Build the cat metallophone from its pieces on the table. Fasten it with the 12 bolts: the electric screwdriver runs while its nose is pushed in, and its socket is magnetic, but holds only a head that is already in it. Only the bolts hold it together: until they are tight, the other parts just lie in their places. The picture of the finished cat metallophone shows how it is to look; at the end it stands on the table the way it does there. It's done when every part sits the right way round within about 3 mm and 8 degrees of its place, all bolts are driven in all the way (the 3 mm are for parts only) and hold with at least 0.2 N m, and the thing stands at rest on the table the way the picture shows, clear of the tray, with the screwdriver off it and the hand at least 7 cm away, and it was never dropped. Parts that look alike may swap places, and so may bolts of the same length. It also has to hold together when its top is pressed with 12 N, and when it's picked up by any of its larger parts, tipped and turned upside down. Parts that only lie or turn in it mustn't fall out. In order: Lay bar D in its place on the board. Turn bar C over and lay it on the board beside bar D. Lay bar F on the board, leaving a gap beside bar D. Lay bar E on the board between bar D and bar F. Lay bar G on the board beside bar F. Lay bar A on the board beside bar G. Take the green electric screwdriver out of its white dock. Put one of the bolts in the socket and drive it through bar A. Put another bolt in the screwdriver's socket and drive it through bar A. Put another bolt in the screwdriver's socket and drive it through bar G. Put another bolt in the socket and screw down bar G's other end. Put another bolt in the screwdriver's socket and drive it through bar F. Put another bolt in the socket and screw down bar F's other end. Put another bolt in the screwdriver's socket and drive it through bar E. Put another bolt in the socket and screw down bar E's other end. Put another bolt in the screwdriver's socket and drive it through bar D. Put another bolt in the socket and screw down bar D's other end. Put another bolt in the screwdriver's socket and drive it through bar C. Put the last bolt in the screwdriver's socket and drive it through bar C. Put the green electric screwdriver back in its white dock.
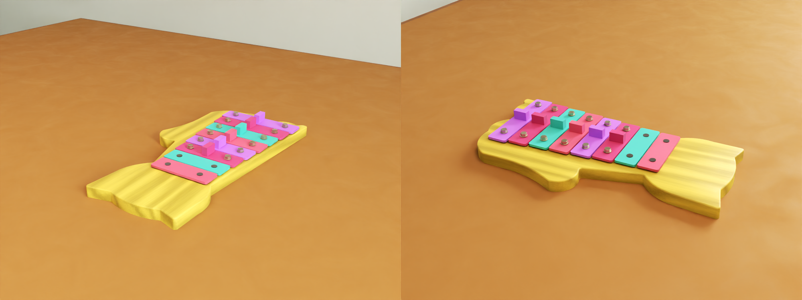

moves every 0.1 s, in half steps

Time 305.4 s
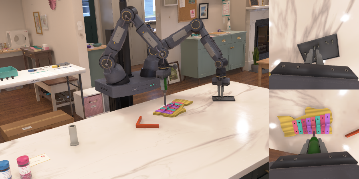C516 R537633699500600500442500418029e488514708 L638663736500600500584500446009e604544772

R500498498
hold
hold
R498496502
R498498502
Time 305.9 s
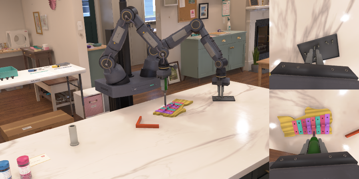C516 R538633699500600500442500418029e488514708 L638663736500600500584500446009e604544772

R498500502
R498504502
R498504500
R496504500
R496504500
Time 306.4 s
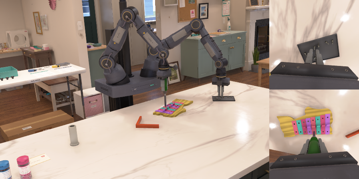C516 R538635699500600500442500418029e489515708 L638663736500600500584500446009e604544772

hold
hold
hold
hold
hold
hold
hold
R496500500
hold
hold
R498498500
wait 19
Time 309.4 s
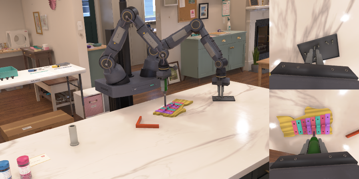C516 R538635699499600501442500418029e489515707 L638663736500600500584500446009e604544772

R496504502 L498502502
R496508502 L500506502
R498510500 L500510502
R498510500 L500512500
L498510500
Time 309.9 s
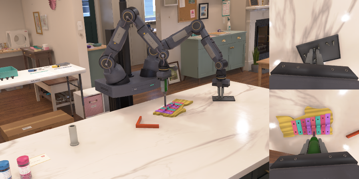C516 R538636699499600500442500418029e490515707 L638666736499600500584500446009e605545772

L498508500
R496508500 L498504500
L498502500
hold
hold
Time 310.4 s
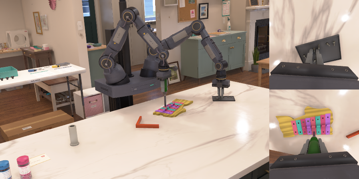C516 R538636699500600500442500418029e490515707 L638667736500600500584500446009e606546771

hold
hold
hold
hold
hold
